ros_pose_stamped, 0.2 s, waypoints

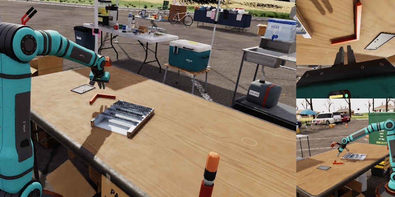R 713 299 96, 42 29 -86, -59 80 -2, 11. Base. Camera -182 -840 659, 70 59 -40, 67 -74 8
pose: {position: {x: 0.7129, y: 0.2990, z: 0.0955}, orientation: {x: -0.303, y: 0.915, z: 0.076, w: 0.256}}
gripper: {position: 0.0110}
base: {forward: 0.0000, left: 0.0000, turn_left: 0.000}

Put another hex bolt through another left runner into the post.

pose: {position: {x: 0.7137, y: 0.3587, z: 0.0890}, orientation: {x: -0.378, y: 0.907, z: 0.064, w: 0.172}}
base: {forward: 0.0000, left: -0.0002, turn_left: 0.000}
